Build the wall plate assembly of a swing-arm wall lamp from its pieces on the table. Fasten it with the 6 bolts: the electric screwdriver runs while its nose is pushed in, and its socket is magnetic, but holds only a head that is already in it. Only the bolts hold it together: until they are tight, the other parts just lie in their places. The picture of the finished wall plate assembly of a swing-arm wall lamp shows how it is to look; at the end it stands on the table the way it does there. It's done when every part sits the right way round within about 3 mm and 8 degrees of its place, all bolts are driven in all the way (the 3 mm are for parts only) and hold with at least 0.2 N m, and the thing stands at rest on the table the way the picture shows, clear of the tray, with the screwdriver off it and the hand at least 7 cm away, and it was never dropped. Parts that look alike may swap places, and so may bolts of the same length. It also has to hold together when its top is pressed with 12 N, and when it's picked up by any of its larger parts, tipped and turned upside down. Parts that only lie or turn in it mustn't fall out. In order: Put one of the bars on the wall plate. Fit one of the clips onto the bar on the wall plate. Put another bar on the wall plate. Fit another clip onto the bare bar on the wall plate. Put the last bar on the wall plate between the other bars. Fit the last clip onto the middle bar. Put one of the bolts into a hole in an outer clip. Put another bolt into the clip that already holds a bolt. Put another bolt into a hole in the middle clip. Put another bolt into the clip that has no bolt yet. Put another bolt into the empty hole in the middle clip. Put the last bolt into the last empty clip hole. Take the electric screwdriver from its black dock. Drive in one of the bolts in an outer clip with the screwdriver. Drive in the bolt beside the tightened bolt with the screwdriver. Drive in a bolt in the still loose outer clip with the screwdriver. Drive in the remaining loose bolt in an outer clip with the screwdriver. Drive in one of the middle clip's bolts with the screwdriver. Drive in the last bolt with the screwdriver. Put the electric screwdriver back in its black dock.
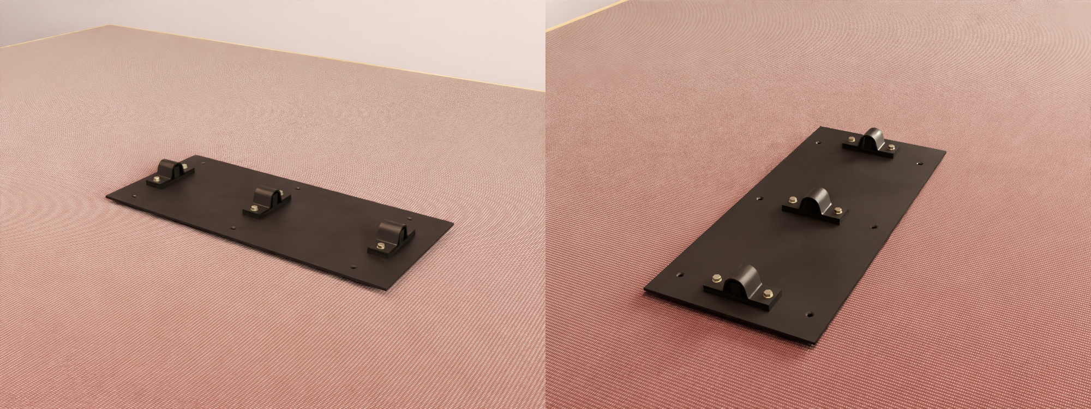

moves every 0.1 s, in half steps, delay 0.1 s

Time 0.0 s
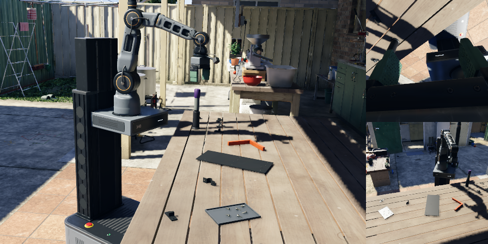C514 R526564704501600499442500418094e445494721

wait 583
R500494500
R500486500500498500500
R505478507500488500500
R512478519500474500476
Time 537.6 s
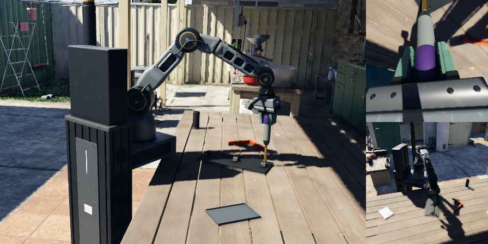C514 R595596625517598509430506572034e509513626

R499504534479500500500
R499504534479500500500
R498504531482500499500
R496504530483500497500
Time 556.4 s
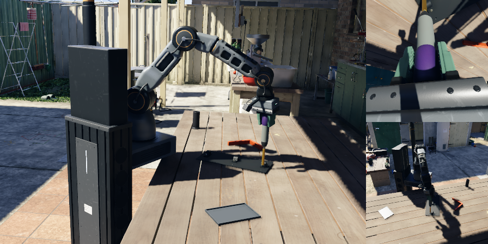C514 R591594614516598515430501572034e507512621

R500508500
R500510500
hold
hold
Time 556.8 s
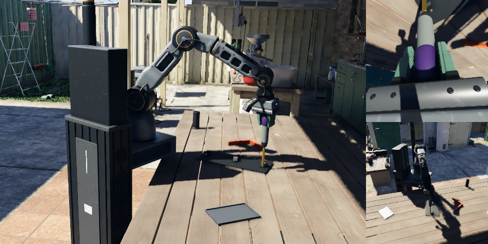C514 R591595614517598515430501572034e507512621

hold
R500510500
hold
hold
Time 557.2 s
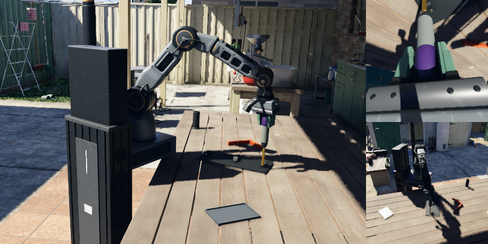C514 R591595614517597515430501572034e507512621

R500510500
hold
hold
R500510500
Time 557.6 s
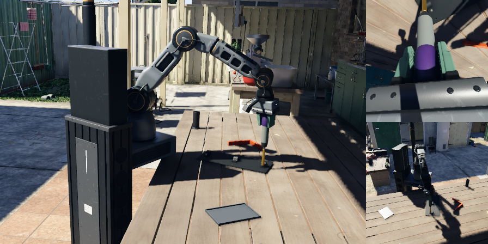C514 R591595614517597515430501572034e507512621

hold
hold
hold
R500510500
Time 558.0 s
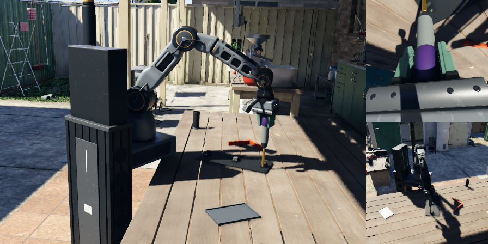C514 R591595614517598515430501572034e507512621

hold
R500510500
hold
hold
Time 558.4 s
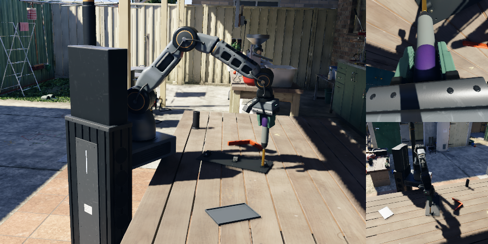C514 R591596614517598515430501572034e507512621

hold
R500510500
hold
hold
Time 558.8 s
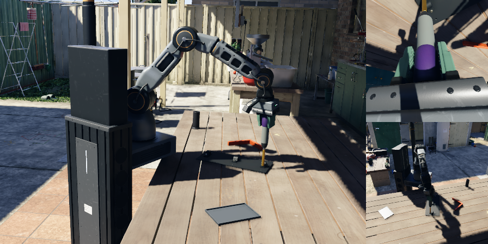C514 R591596614517597515430501572034e507512621

R500510500
hold
hold
R500510500
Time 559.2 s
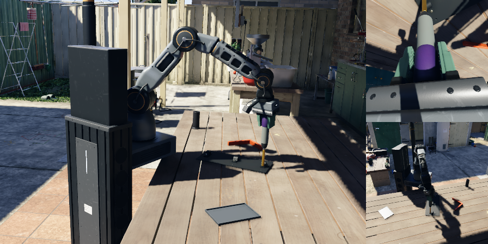C514 R591596614517598515430501572034e507512621

hold
hold
R500510500
hold
